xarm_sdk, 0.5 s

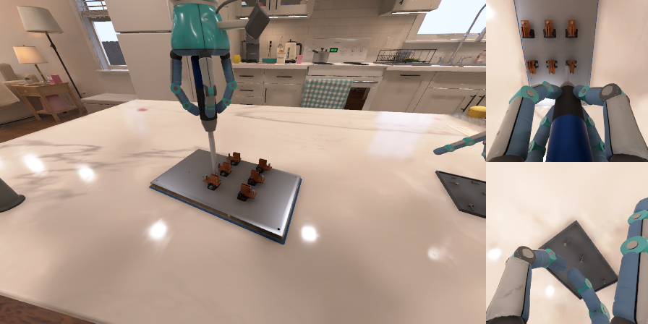R 500 -514 58, 0 0 -100, -95 33 0, 6, tips 0 -10 111, 92 0 112, 0 9 111, -96 0 108. L 444 91 184, -1 -1 -100, -91 -41 1, 24, tips 0 19 122, 18 0 122, 0 -18 122, -19 0 122. Base. Camera 166 7 262, 83 7 -56, 8 -100 0
right.set_servo_cartesian([499.6, -513.5, 58.4, 179.7, 0.1, -109.0])
right.set_gripper_position(39)
right.move_thumb(0.0, -9.8, 111.0)
right.move_index(91.7, 0.0, 112.4)
right.move_middle(0.0, 9.4, 111.0)
right.move_ring(-96.3, 0.0, 108.5)
left.set_servo_cartesian([443.6, 90.8, 183.9, 179.2, -0.3, -66.0])
left.set_gripper_position(159)
left.move_thumb(0.0, 19.3, 121.8)
left.move_index(17.6, 0.0, 121.9)
left.move_middle(0.0, -17.7, 121.6)
left.move_ring(-19.2, 0.0, 121.9)
base.move(0.0, 0.0, 0.0)

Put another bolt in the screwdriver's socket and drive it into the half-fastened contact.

right.set_servo_cartesian([501.8, -518.6, 49.6, 179.9, 0.0, -109.0])
right.set_gripper_position(42)
right.move_thumb(0.0, -9.9, 110.8)
right.move_index(95.5, 0.0, 108.9)
right.move_middle(0.0, 9.8, 110.5)
right.move_ring(-96.1, 0.0, 108.7)
left.set_servo_cartesian([443.9, 90.7, 185.0, 179.2, -0.4, -65.9])
left.set_gripper_position(59)
left.move_thumb(0.0, -7.9, 104.6)
left.move_index(-22.4, -2.0, 86.9)
left.move_middle(1.0, 21.3, 86.6)
left.move_ring(20.8, -2.0, 86.9)
